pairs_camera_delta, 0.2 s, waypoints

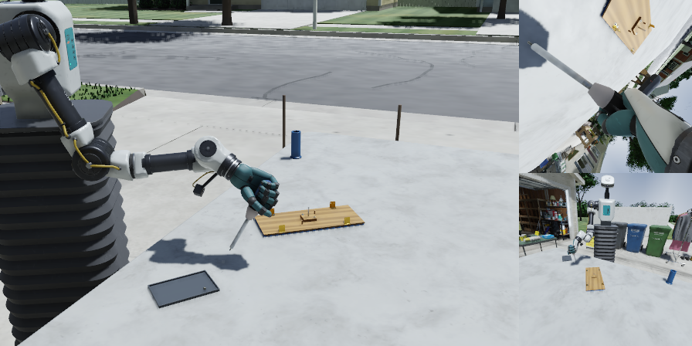R 30 92 1259, 49 56 -67, 68 23 69, 0, tips 35 64 102, 20 38 67, 6 35 68, -9 32 63, -23 34 57. Base. Camera 692, -1 -94 -35

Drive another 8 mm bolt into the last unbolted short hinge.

position x=+25 y=-29 z=+19 rotation rx=+1.1 ry=+3.4 rz=-8.8 thumb thumb_x=+0 thumb_y=+1 thumb_z=-1 index index_x=+0 index_y=+9 index_z=-9 middle middle_x=+0 middle_y=+9 middle_z=-7 ring ring_x=-1 ring_y=+10 ring_z=-14 little little_x=+1 little_y=+9 little_z=-5 | base forward=+0 left=+0 turn_left=+0.0
